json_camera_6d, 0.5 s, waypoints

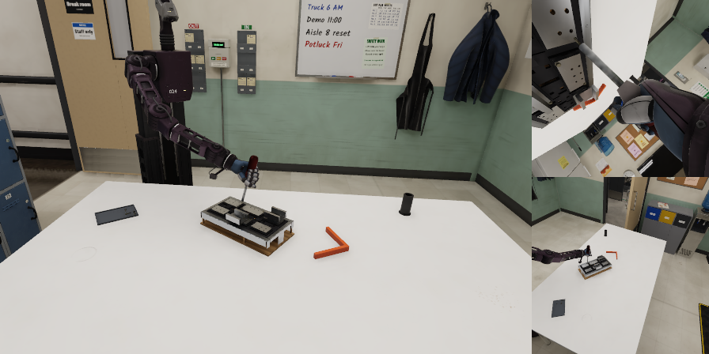R -38 26 1173, 53 55 -65, 72 11 68, 0, tips 30 53 86, 16 29 60, 5 27 60, -7 24 57, -18 24 56. Base. Camera 671, 2 -91 -41
{"arm": {"position": [-0.038, 0.026, 1.173], "rotation": [-0.446, 0.827, 0.341, 0.723, 0.109, 0.682], "gripper": 0.000, "thumb": [0.030, 0.053, 0.086], "index": [0.016, 0.029, 0.060], "middle": [0.005, 0.027, 0.060], "ring": [-0.007, 0.024, 0.057], "little": [-0.018, 0.024, 0.056]}, "base": [0.000, 0.000, 0.000]}

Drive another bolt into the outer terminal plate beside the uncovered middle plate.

{"arm": {"position": [-0.044, 0.021, 1.170], "rotation": [-0.368, 0.857, 0.359, 0.752, 0.048, 0.657], "gripper": 0.000, "thumb": [0.029, 0.055, 0.085], "index": [0.018, 0.039, 0.046], "middle": [0.004, 0.038, 0.050], "ring": [-0.009, 0.035, 0.045], "little": [-0.018, 0.035, 0.036]}, "base": [0.000, 0.000, 0.000]}
